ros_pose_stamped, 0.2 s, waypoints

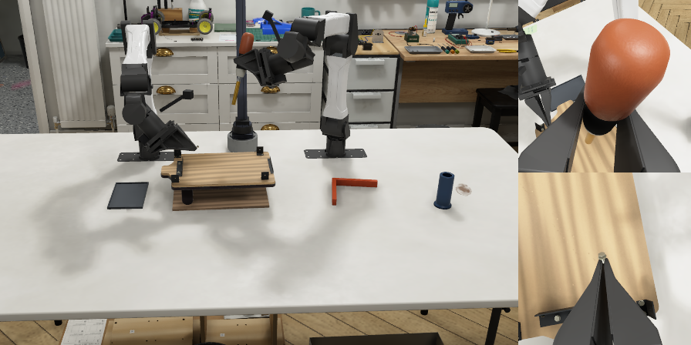R 355 -141 164, 15 64 -76, 98 3 22, 2. L 232 -10 363, -29 -87 -39, -81 44 -38, 29. Camera 1876 -40 835, -90 5 -44, 5 100 0
right_pose: {position: {x: 0.3554, y: -0.1411, z: 0.1636}, orientation: {x: -0.626, y: -0.697, z: -0.306, w: 0.168}}
right_gripper: {position: 0.0018}
left_pose: {position: {x: 0.2316, y: -0.0097, z: 0.3630}, orientation: {x: 0.333, y: -0.764, z: 0.409, w: 0.371}}
left_gripper: {position: 0.0291}

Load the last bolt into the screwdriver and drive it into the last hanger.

right_pose: {position: {x: 0.3350, y: -0.1024, z: 0.1797}, orientation: {x: -0.559, y: -0.718, z: -0.337, w: 0.241}}
right_gripper: {position: 0.0003}
left_pose: {position: {x: 0.2316, y: -0.0097, z: 0.3629}, orientation: {x: 0.334, y: -0.764, z: 0.409, w: 0.370}}
left_gripper: {position: 0.0189}
